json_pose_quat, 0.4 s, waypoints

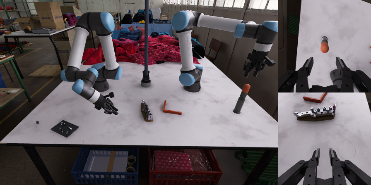R 501 -210 81, -15 65 -75, 98 16 -6, 27. L 395 647 294, 0 0 -100, 26 -97 0, 60. Camera 1267 -17 686, -85 -3 -52, -3 100 -1
{"right": {"position": [0.501, -0.210, 0.081], "rotation": [0.289, -0.613, -0.705, -0.207], "gripper": 0.027}, "left": {"position": [0.395, 0.647, 0.294], "rotation": [0.001, 0.991, 0.131, 0.001], "gripper": 0.060}}

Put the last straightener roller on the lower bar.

{"right": {"position": [0.515, -0.374, 0.081], "rotation": [0.135, -0.666, -0.731, -0.058]}, "left": {"position": [0.394, 0.647, 0.295]}}
